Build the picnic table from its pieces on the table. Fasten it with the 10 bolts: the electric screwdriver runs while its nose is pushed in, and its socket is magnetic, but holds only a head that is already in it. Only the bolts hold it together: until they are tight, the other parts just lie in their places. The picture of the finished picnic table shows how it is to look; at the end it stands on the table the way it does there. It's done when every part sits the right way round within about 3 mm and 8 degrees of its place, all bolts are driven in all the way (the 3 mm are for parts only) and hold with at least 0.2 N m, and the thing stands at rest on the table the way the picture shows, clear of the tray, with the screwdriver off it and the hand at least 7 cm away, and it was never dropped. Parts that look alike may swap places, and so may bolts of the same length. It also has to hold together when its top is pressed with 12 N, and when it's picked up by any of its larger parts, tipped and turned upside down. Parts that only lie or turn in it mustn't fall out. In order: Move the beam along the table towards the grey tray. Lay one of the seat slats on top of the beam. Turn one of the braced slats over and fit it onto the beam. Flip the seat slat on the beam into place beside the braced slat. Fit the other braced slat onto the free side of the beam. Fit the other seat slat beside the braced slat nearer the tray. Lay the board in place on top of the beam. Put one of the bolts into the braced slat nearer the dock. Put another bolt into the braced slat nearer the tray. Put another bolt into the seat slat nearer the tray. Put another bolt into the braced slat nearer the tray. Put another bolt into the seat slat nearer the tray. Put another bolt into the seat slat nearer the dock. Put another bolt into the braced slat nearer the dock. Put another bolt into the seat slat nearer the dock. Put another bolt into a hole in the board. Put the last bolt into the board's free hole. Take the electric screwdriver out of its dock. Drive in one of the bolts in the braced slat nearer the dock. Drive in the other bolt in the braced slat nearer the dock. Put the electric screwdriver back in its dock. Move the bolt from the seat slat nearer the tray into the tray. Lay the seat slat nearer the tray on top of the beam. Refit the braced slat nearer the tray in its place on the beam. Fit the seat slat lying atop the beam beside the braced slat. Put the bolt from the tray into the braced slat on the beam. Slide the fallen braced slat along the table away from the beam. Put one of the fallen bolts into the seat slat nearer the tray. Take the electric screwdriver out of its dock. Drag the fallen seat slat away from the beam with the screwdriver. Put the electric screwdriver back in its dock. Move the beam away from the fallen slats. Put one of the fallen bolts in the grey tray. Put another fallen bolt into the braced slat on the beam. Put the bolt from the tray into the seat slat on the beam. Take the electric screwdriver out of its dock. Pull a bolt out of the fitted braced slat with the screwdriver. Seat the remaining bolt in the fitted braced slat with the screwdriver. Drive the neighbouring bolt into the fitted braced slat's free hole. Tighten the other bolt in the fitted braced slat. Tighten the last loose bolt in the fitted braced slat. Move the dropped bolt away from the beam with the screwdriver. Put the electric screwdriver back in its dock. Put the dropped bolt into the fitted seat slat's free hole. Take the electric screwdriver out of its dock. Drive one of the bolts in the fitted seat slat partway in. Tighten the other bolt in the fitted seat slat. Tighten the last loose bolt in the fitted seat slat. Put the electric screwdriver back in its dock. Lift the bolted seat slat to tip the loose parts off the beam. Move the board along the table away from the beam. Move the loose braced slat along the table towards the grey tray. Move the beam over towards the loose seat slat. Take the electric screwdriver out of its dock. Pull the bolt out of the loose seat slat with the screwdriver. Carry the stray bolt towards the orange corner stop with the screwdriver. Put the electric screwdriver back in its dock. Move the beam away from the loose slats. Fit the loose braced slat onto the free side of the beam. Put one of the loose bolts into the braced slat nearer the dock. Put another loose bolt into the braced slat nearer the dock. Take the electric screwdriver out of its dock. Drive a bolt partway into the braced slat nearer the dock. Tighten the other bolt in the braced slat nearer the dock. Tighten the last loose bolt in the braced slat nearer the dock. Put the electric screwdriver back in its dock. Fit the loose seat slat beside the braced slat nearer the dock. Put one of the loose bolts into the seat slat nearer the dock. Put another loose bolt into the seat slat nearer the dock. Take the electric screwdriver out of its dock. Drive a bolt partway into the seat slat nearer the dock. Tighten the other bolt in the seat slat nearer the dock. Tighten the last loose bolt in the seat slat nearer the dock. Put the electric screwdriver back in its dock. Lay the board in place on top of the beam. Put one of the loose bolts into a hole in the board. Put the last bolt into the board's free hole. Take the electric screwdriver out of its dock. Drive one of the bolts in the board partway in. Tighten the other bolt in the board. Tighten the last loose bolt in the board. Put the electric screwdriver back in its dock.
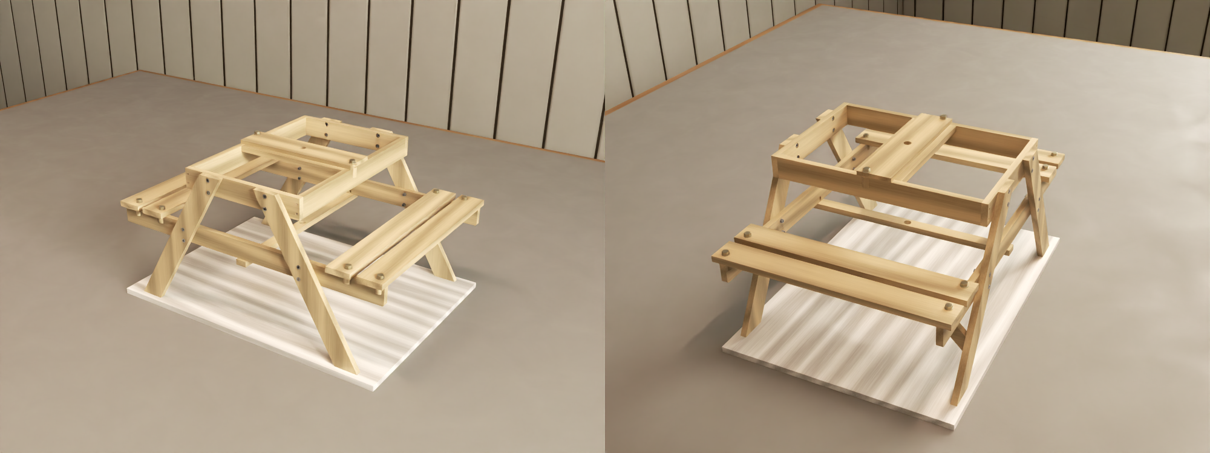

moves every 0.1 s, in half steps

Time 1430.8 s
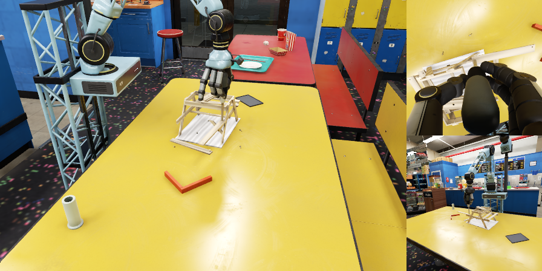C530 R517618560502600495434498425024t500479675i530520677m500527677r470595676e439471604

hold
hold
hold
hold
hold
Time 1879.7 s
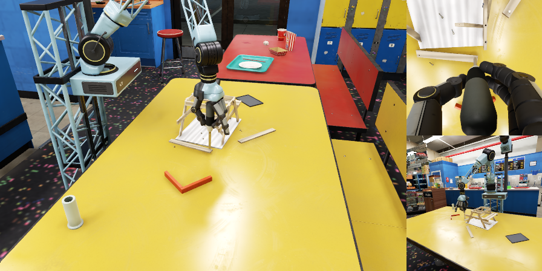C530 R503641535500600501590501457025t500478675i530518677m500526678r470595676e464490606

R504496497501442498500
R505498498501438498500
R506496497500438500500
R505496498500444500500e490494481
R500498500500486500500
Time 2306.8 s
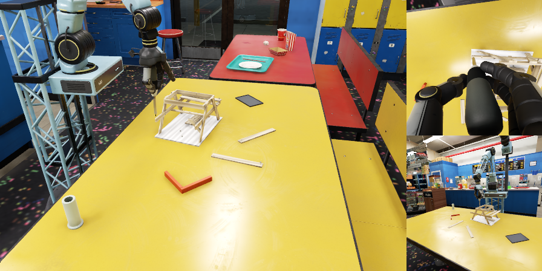C530 R446616569502600505539495592024t500479676i530519677m500527678r470607671e379459602

hold
Ri500480492
hold
hold
hold
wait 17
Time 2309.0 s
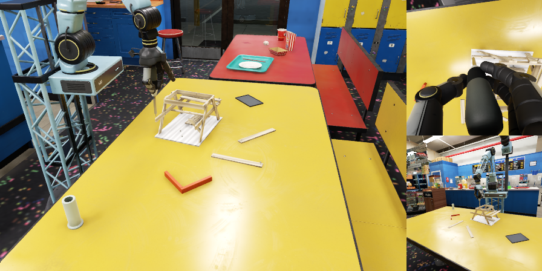C530 R446616569502600505539495592024t500479676i530519677m500527678r470607671e379459602

hold
hold
hold
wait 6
R500500500
R500504500
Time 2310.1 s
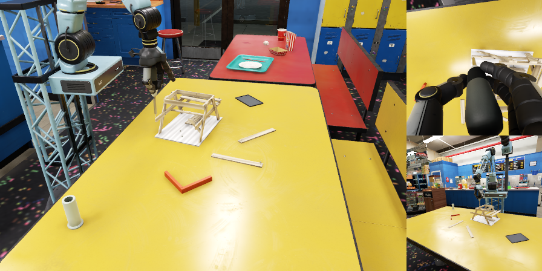C530 R446616569502600505539495592024t500479676i530519677m500527678r470607671e379459602

R500506500
R500506500
R499504502
hold
R500498500
hold
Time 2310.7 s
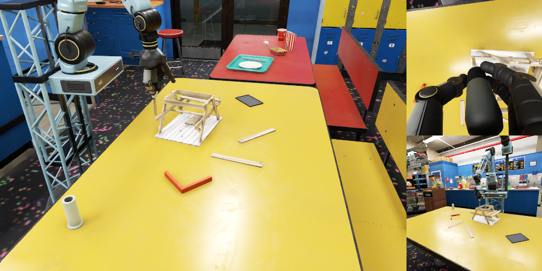C530 R446618569502600505539495592024t500479676i530519677m500527678r470607671e381459601

hold
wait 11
R501500498
R501502498
R500502500
hold
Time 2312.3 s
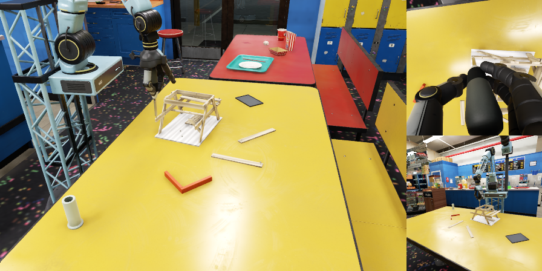C530 R447618569502600505539495592024t500479676i530519677m500527678r470607671e382459601

hold
hold
hold
hold
hold
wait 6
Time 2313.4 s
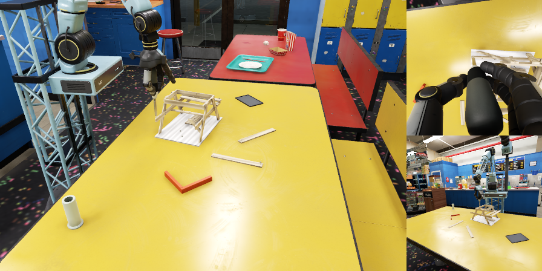C530 R447618569502600505539495592024t500479676i530519677m500527678r470607671e382459601

hold
hold
hold
hold
hold
hold
hold
hold
Rm500479493
hold
hold
hold
hold
hold
Ri500481492
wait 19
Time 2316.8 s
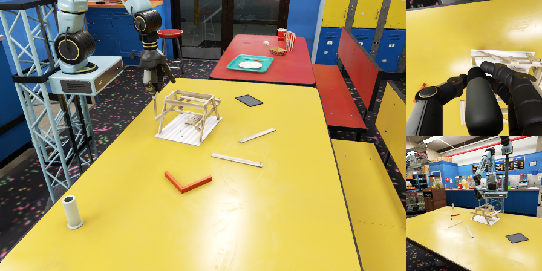C530 R447618569502600505539495592024t500479676i530519677m500527678r470607671e382459601

hold
hold
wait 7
R497498501
hold
hold
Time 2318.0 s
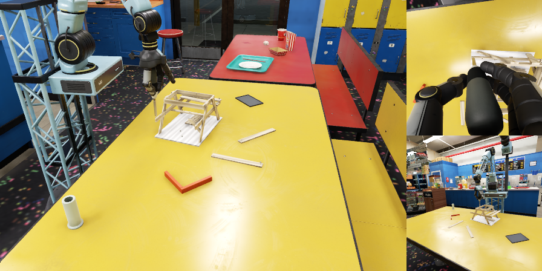C530 R446618569502600505539495592024t500479676i530519677m500527678r470607671e381459601

hold
hold
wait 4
Rm500479492
hold
hold
